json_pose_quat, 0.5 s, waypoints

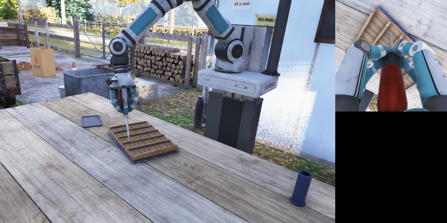R 594 -177 946, 9 27 -96, -56 -78 -28, 19, tips 0 -19 145, 17 -6 145, 10 14 145, -10 13 145, -16 -6 145. Base. Camera 1223 552 1293, -73 -59 -34, -64 77 5
{"arm": {"position": [0.594, -0.177, 0.946], "rotation": [0.146, -0.944, 0.295, -0.003], "gripper": 0.019, "thumb": [0.000, -0.019, 0.145], "index": [0.017, -0.006, 0.145], "middle": [0.010, 0.014, 0.145], "ring": [-0.010, 0.013, 0.145], "little": [-0.016, -0.006, 0.145]}, "base": [0.000, 0.000, 0.000]}

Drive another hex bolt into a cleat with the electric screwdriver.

{"arm": {"position": [0.632, -0.075, 0.952], "rotation": [0.012, -0.979, 0.205, -0.006], "gripper": 0.005, "thumb": [0.001, 0.004, 0.130], "index": [-0.014, 0.002, 0.122], "middle": [-0.004, -0.006, 0.129], "ring": [0.006, -0.012, 0.123], "little": [0.012, 0.000, 0.125]}}
